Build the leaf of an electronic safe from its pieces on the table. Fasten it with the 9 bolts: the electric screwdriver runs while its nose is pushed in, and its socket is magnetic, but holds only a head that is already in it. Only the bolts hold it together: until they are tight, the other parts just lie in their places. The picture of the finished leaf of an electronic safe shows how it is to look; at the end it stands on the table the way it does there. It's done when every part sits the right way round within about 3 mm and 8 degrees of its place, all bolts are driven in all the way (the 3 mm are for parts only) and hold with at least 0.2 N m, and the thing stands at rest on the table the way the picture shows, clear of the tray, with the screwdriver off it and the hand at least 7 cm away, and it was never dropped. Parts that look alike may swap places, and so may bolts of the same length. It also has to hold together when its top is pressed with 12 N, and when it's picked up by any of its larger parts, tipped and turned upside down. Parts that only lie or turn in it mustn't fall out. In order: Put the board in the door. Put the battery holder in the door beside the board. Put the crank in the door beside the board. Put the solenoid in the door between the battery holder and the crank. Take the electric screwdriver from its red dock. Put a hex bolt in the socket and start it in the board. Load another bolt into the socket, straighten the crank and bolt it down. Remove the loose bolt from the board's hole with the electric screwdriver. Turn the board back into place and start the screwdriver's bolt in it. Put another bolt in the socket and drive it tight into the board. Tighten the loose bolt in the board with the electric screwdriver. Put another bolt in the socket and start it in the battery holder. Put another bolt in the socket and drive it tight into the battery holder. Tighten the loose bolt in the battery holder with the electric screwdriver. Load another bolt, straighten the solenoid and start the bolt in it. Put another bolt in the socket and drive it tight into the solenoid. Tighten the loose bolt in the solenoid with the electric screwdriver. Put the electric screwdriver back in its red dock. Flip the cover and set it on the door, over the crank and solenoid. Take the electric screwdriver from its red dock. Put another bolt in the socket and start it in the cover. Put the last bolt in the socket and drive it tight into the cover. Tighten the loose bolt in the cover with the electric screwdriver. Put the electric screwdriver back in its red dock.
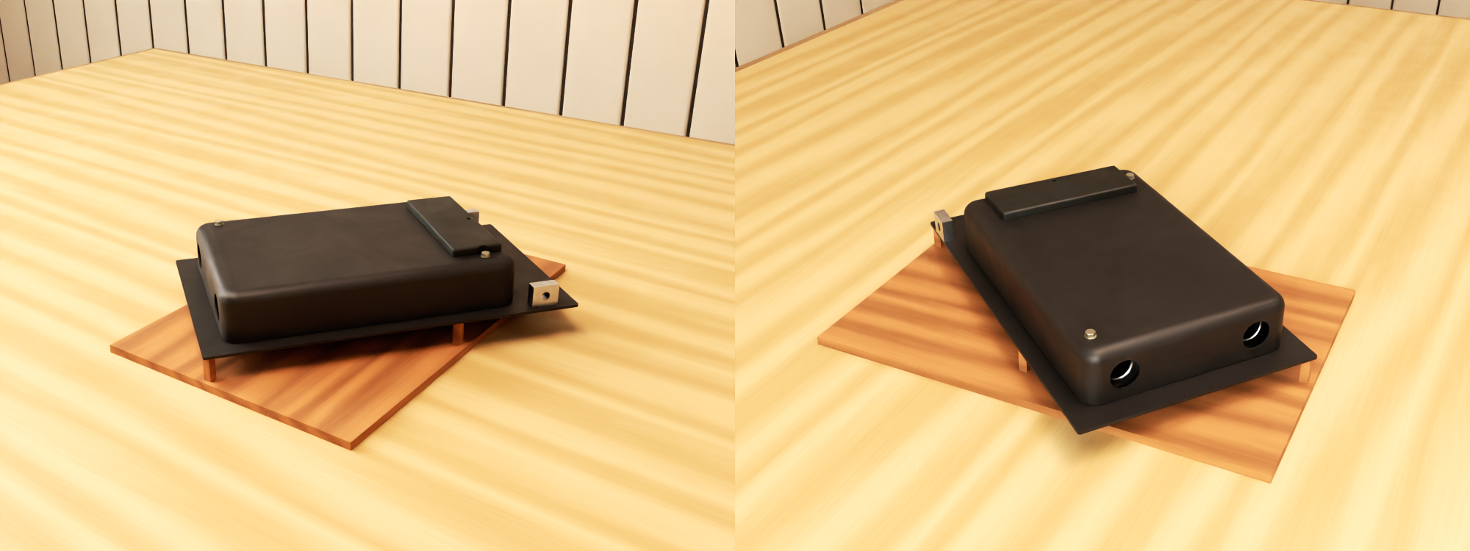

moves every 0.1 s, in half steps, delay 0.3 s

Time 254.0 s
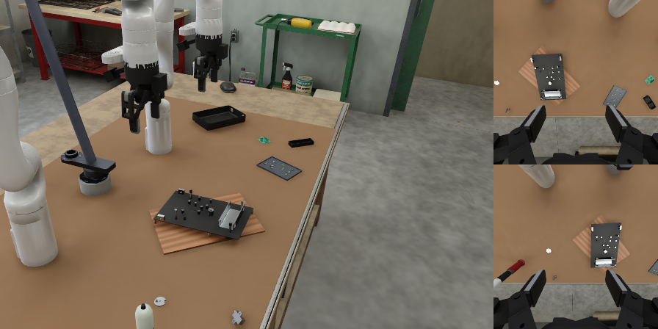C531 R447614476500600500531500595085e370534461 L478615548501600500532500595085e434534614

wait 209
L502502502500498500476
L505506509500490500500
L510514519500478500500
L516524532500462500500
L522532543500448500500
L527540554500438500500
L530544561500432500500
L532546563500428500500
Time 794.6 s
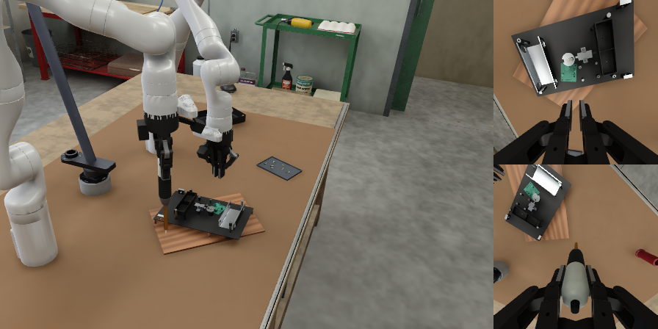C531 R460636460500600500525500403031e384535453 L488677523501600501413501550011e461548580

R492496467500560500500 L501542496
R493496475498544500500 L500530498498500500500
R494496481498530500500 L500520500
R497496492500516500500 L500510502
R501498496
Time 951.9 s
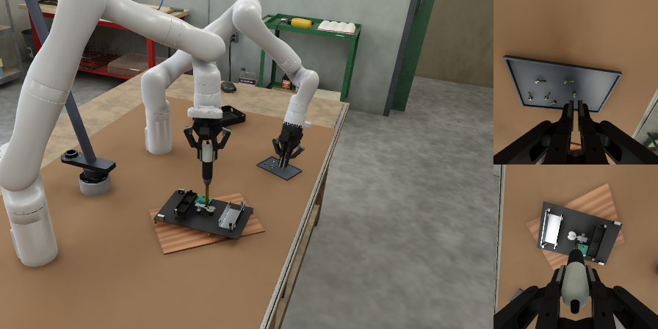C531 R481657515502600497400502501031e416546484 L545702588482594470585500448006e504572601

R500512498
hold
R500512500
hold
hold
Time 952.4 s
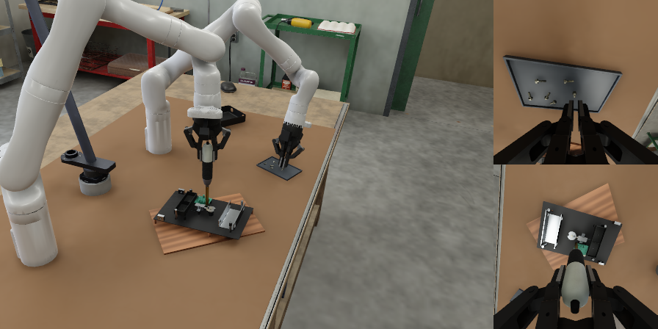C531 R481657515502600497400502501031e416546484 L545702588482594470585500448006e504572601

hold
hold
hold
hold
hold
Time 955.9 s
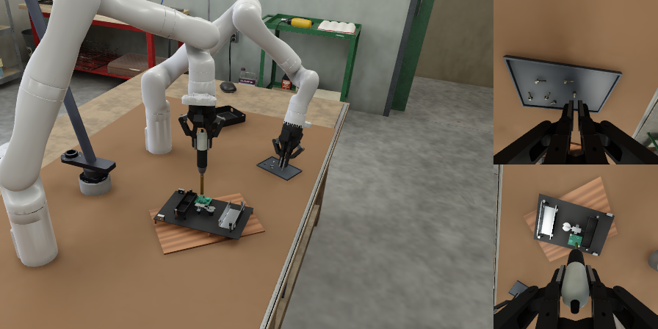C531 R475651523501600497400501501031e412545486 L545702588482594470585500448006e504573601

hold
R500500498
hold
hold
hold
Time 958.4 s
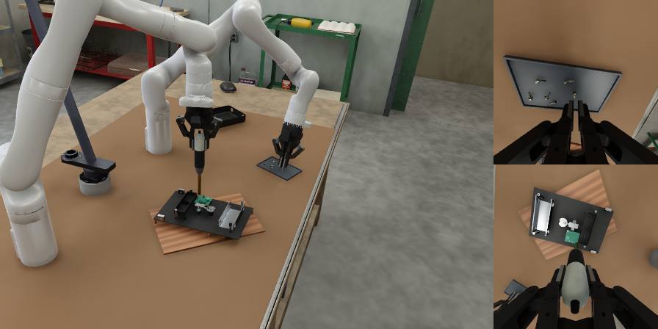C531 R474654526501600497400501501031e412545487 L545702589482594470585500448006e504572601

R500502500
R500502500
R500504500
hold
R500500500
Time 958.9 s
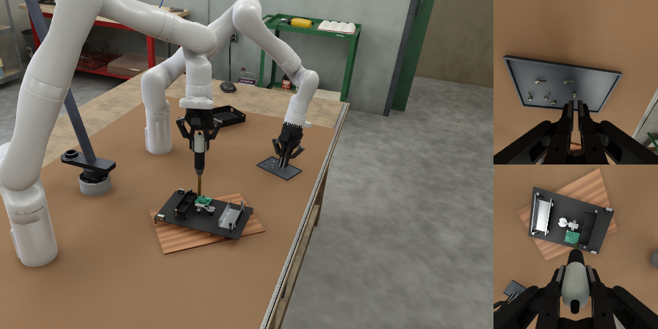C531 R474655526501600498400501501031e412545487 L545702589482594470585500448006e504572601

hold
hold
hold
hold
hold
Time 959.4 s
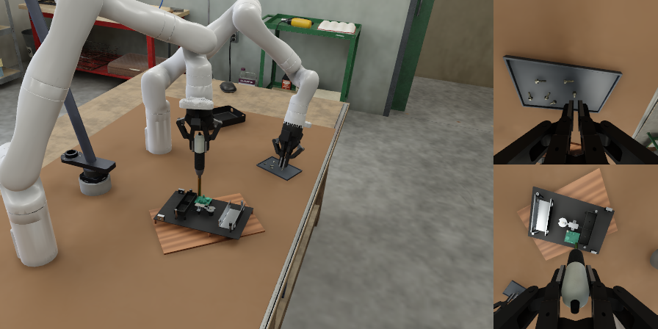C531 R474655526501600498400501501031e413545488 L545702589482594470585500448006e504572601

hold
hold
hold
hold
hold
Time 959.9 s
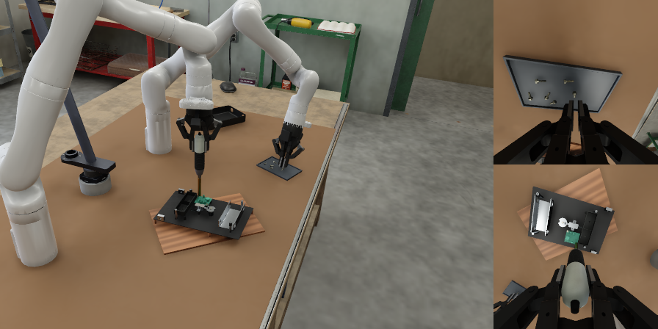C531 R474655526501600498400501501031e413545488 L545702589482594470585500448006e504572601

hold
hold
hold
hold
hold
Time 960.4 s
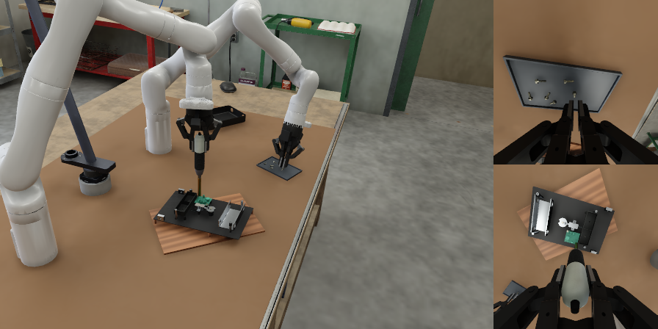C531 R474655526501600498400501501031e413545488 L545702589482594470585500448006e504573601

hold
hold
hold
R500502500
R500506500
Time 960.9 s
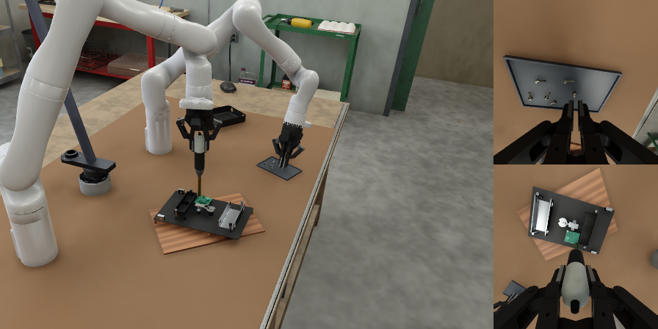C531 R474655526501600498400501501031e413545488 L545702588482594470585500448006e504572601

R500510500
R500514500
hold
R500512500
hold
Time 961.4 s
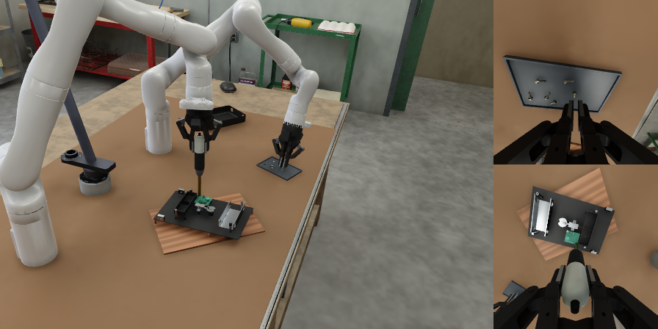C531 R474656526501600497400501501031e413545488 L545702588482594470585500448006e504572601

R498512500
hold
hold
R500510500
hold
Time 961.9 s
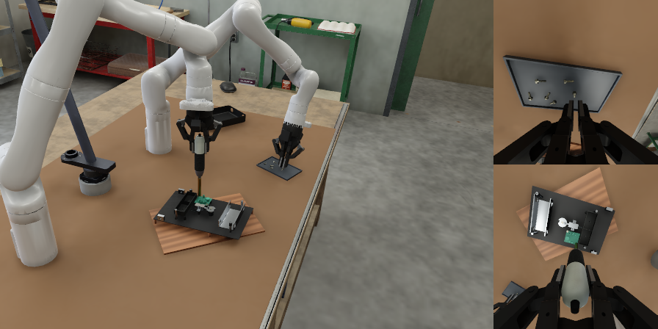C531 R474656526501600497400501501031e413546488 L545702588482594470585500448006e504572601

R500512498
hold
hold
R500512500
hold
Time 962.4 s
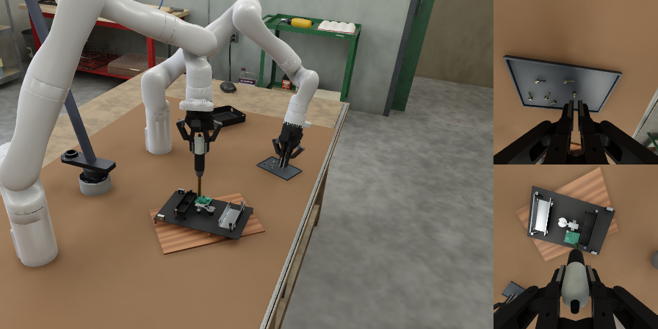C531 R474657526501600498400501501031e413546488 L545702588482594470585500448006e504573601

hold
hold
R500512500
hold
R500514500
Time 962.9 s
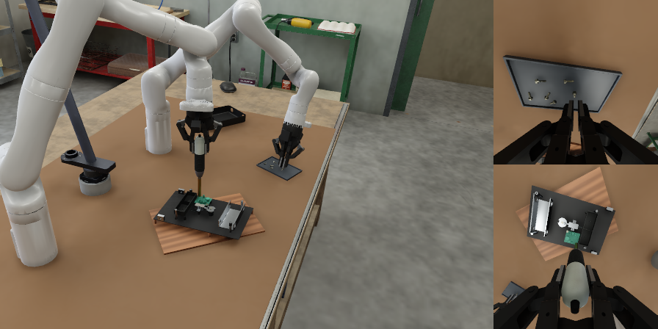C531 R474657526501600498400501501031e413546488 L545702588482594470585500448006e504572601

hold
hold
hold
hold
hold
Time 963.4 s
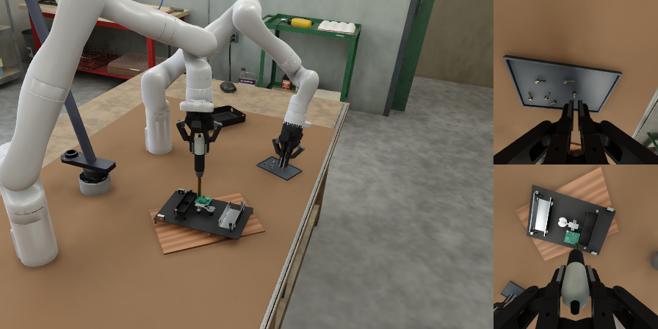C531 R474657526501600498400501500031e413546488 L545702588482594470585500448006e504573601

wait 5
R498508500
R498502500
R498498500
R500498500
hold
hold
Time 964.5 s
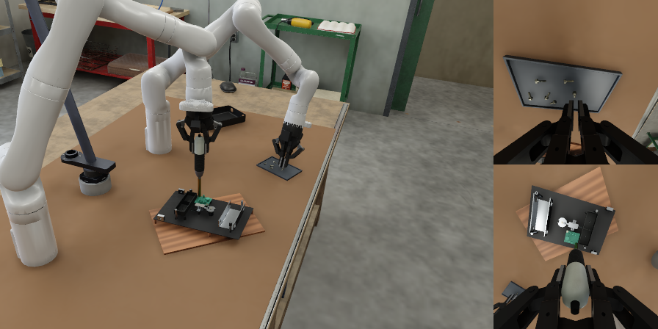C531 R474657526501600498400501501031e413546488 L545702588482594470585500448006e504572601

hold
hold
hold
hold
hold
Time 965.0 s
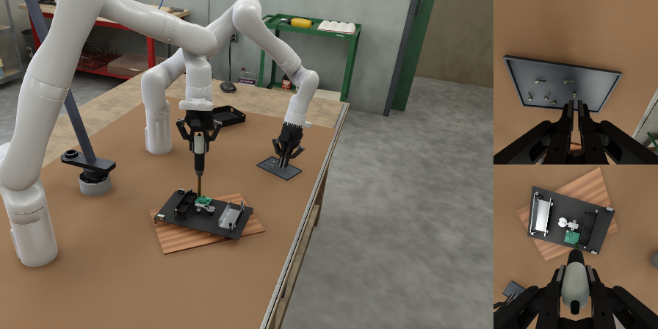C531 R474656526501600498400501501031e413545488 L545702588482594470585500448006e504573601

hold
hold
hold
hold
hold
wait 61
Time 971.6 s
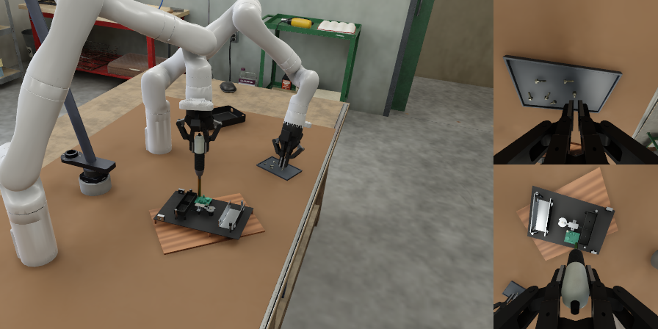C531 R474656526501600498400501501031e413545488 L545702589482594470585500448006e504572601

hold
hold
hold
hold
hold
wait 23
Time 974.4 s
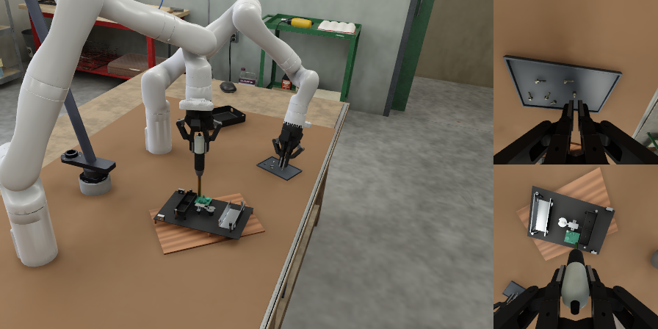C531 R474656526501600498400501501030e413545488 L545702589482594470585500448006e504572601

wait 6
L500502500
L498506500500504500500
L496510499500506500500
L496512499
L498512500
L500510500
L500506500
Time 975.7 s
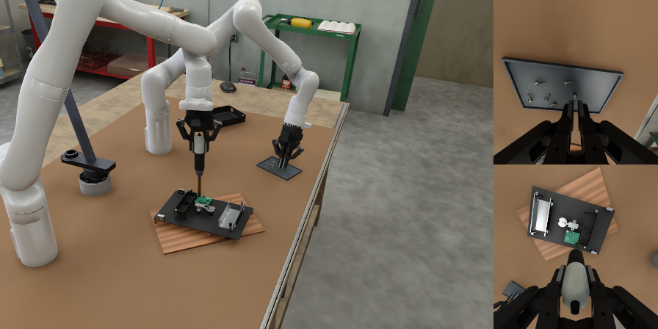C531 R474656526501600498400501501030e413545488 L545703588482594471584500446006e505573601

L500504500
L500504500
L500504500
R500498500 L500500500
hold
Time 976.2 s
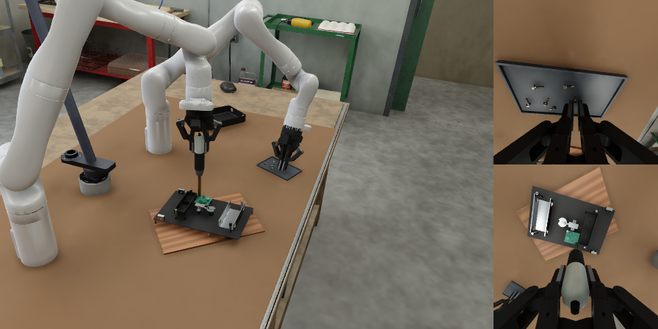C531 R474656526501600498400501501030e413545488 L545705588481594471584500446006e505574601

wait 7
L500500500500500500494
hold
hold
hold
hold
hold
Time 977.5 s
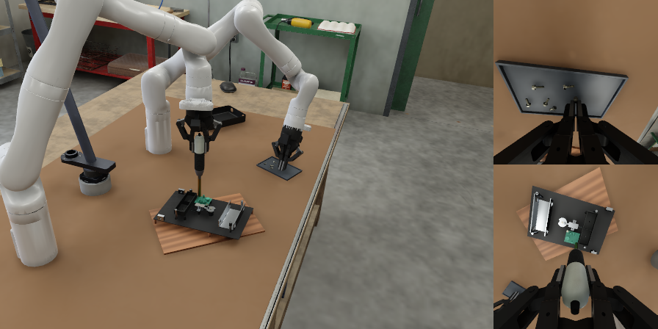C531 R474656526501600498400501501030e413545488 L545705588481594471584500446002e505574601

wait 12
R500496500 L500496500
R500492500 L500492500
R500482500 L500478500
R500468500 L500466500
R503454504 L499452496498508500500
R509444511 L493446491496518497500
R519430523 L484450484488536496500
